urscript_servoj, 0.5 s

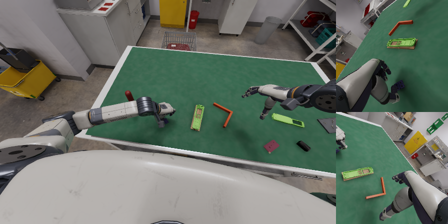R joints 28 90 -32 129 76 -51 18, 439 -320 247, 0 0 -100, 90 43 0, 96, tips 15 -12 123, 21 106 124, 4 106 125, -13 107 122, -28 104 102. L joints 35 42 -69 119 33 -58 25, 421 63 53, 0 1 -100, -68 73 1, 21, tips 17 -22 107, 17 -72 107, 6 -43 74, -10 -40 66, -22 -39 60. Torso joints 724. Base. Head 9 60. Camera 116 10 659, 49 8 -87, 15 -99 0
servoj([0.4909, 1.5640, -0.5667, 2.2513, 1.3265, -0.8921, 0.3180]) # right
rq_move(0) # right
set_thumb([0.015, -0.012, 0.123]) # right
set_index([0.021, 0.106, 0.124]) # right
set_middle([0.004, 0.106, 0.125]) # right
set_ring([-0.013, 0.107, 0.122]) # right
set_little([-0.028, 0.104, 0.102]) # right
servoj([0.6145, 0.7367, -1.1963, 2.0720, 0.5733, -1.0065, 0.4367]) # left
rq_move(199) # left
set_thumb([0.017, -0.022, 0.107]) # left
set_index([0.017, -0.072, 0.107]) # left
set_middle([0.006, -0.043, 0.074]) # left
set_ring([-0.010, -0.040, 0.066]) # left
set_little([-0.022, -0.039, 0.060]) # left
set_torso([0.724])
set_base([0.000, 0.000, 0.0000])
set_head([0.1507, 1.0469])

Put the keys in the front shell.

servoj([0.4909, 1.5652, -0.5669, 2.2522, 1.3264, -0.8917, 0.3189]) # right
servoj([0.5806, 0.7335, -1.2176, 2.0387, 0.5454, -0.9477, 0.4083]) # left
rq_move(197) # left
set_thumb([0.017, -0.021, 0.107]) # left
set_index([0.016, -0.073, 0.108]) # left
set_little([-0.021, -0.039, 0.060]) # left
set_head([0.1483, 1.0463])
